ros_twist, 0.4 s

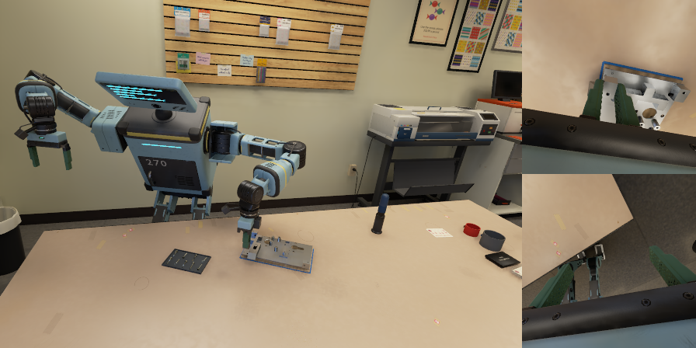R 415 -311 292, 0 0 -100, 0 -100 0, 110. L 447 411 65, -1 -1 -100, -98 19 1, 18. Base. Camera 1389 478 731, -92 -3 -38, -7 100 7

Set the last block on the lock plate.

right_twist: {linear: {x: 0.000, y: 0.000, z: 0.000}, angular: {x: 0.00, y: 0.00, z: 0.00}}
right_gripper: {position: 0.110}
left_twist: {linear: {x: 0.001, y: 0.000, z: -0.021}, angular: {x: -0.01, y: 0.01, z: -0.01}}
left_gripper: {position: 0.010}
cmd_vel: {linear: {x: 0.000, y: 0.000}, angular: {z: 0.000}}
